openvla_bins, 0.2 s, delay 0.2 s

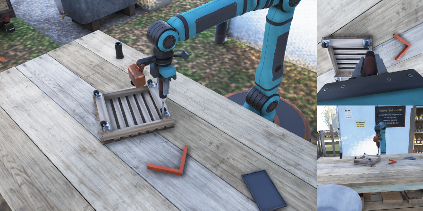R 17 -63 1061, 2 74 68, 51 58 -64, 30. Base. Camera 889, -1 -73 -68

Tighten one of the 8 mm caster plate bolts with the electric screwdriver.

129 128 130 128 128 128 0 128 128 128
